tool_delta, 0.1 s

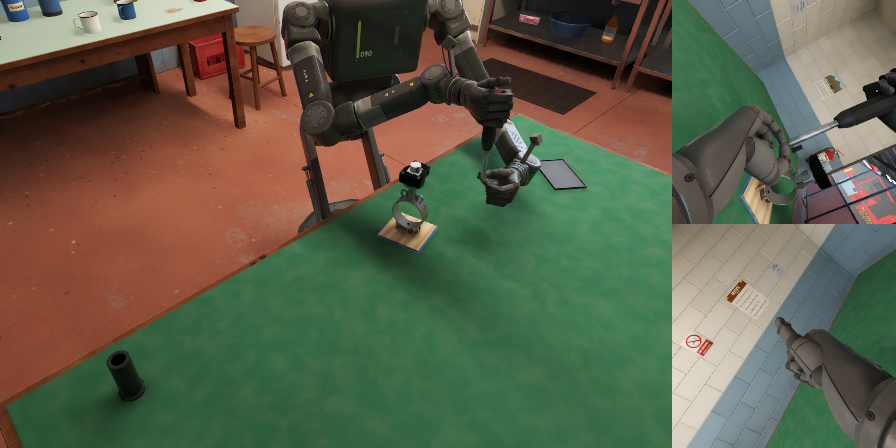R 394 462 964, 95 -11 -29, -30 -4 -95, 0, tips 66 95 80, 22 38 67, 5 35 63, -11 34 63, -29 46 73. L 346 685 979, -95 -23 -21, -21 -1 98, 0, tips 18 -40 106, 19 -53 108, 6 -44 68, -10 -41 60, -22 -40 55. Base. Camera 835, 0 64 77, 100 0 0

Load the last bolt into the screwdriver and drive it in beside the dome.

R499500499500499500500t498501500i500502497m500503496r499503498l500500499 L500500500t500498499i500501499m500500500l501500499 B500500500
